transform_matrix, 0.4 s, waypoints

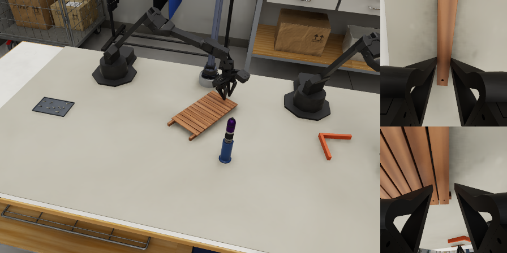R 143 105 41, 11 19 -98, -86 50 0, 34. L 400 752 16, 0 0 -100, 26 -97 0, 20. Camera 1261 138 887, -72 -12 -69, -21 98 4
right matrix: -0.490 -0.865 0.109 0.143 -0.843 0.502 0.193 0.105 -0.222 0.003 -0.975 0.041; gripper: 0.034
left matrix: 0.966 0.260 0.000 0.400 0.260 -0.966 0.000 0.752 0.000 0.000 -1.000 0.016; gripper: 0.020

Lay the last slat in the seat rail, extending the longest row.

right matrix: -0.574 -0.819 0.013 0.151 -0.800 0.564 0.203 0.099 -0.174 0.106 -0.979 0.064
left matrix: 0.965 0.262 -0.001 0.396 0.262 -0.965 0.003 0.730 0.000 -0.003 -1.000 0.051; gripper: 0.015
